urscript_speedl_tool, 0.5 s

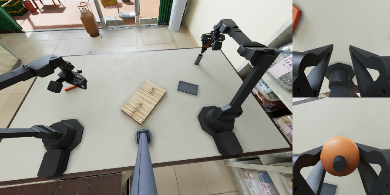R 460 489 738, 1 95 32, 100 0 -4, 38. L -385 502 360, 0 100 1, 92 1 -39, 34. Head -6 60. Camera 652, 0 87 50, 100 0 0

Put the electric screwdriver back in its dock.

speedl(in_tool([-0.007, 0.000, 0.024, 0.00, 0.02, 0.01]), a=5) # right
rq_move(127) # right
speedl(in_tool([0.000, 0.000, 0.000, 0.00, 0.00, 0.00]), a=5) # left
rq_move(126) # left
set_head([0.00, 0.00])
